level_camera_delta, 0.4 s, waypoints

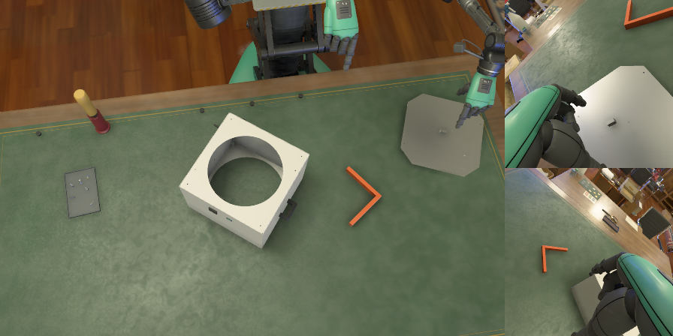R 216 913 671, 0 100 0, 14 0 -99, 72, tips 15 -12 123, 16 105 124, 6 43 75, -10 40 66, -21 39 60. L 622 1191 649, -6 100 2, 19 -1 98, 71, tips 15 12 123, 15 -104 124, 6 -44 75, -10 -40 66, -21 -39 60. Base. Camera 1296, 0 93 36, 100 0 0

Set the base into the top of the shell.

R500500500t500500500i500500500m500500500r500500501l500500500 L509547475500506500474t500484500i500523487m500499501r500500500l500500500
